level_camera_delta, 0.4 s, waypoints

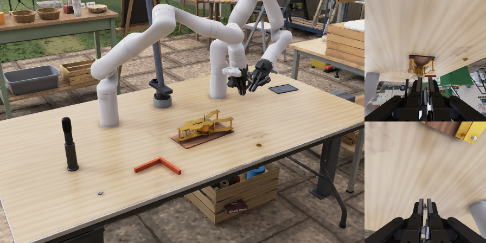R 278 706 1787, 20 94 27, -81 1 59, 6. L 343 720 1868, -52 66 -55, 73 0 -69, 10. Camera 876, 0 44 90, 100 1 0

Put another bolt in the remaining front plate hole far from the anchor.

R457518423475462513494 L491492493539500464500
